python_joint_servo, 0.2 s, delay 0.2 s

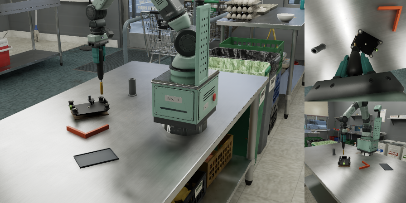R joints -20 28 -22 110 15 44 -6, 447 -10 256, 0 0 -100, 7 100 0, 34. Camera -629 1469 713, 44 -83 -35, -88 -47 -2
arm.servo_j([-0.349, 0.493, -0.387, 1.921, 0.258, 0.770, -0.106])
arm.gripper.move(0.034)

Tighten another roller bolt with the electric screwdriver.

arm.servo_j([-0.474, 0.415, -0.381, 2.072, 0.237, 0.693, 0.013])
arm.gripper.move(0.024)
